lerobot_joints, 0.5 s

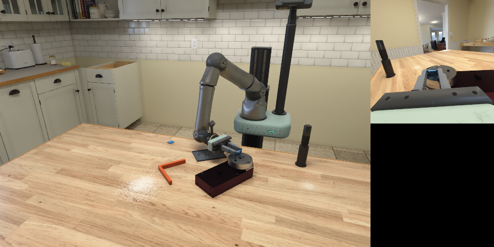R joints 35 53 9 110 88 84 17, 565 -23 88, 50 87 1, 87 -50 0, 27. Torso joints 431. Base. Camera 1518 95 608, -87 -32 -38, -34 94 -2
{"j1.pos": 34.6, "j2.pos": 53.4, "j3.pos": 8.6, "j4.pos": 110.3, "j5.pos": 88.3, "j6.pos": 83.8, "j7.pos": 16.8, "grip.pos": 25, "t1.pos": 430.8, "forward.pos": 0.0, "left.pos": 0.0, "turn_left.pos": 0.0}

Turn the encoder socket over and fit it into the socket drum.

{"j1.pos": 34.5, "j2.pos": 53.3, "j3.pos": 8.6, "j4.pos": 110.3, "j5.pos": 88.5, "j6.pos": 83.6, "j7.pos": 16.8, "grip.pos": 0, "t1.pos": 430.8, "forward.pos": 0.0, "left.pos": -0.1, "turn_left.pos": 0.0}
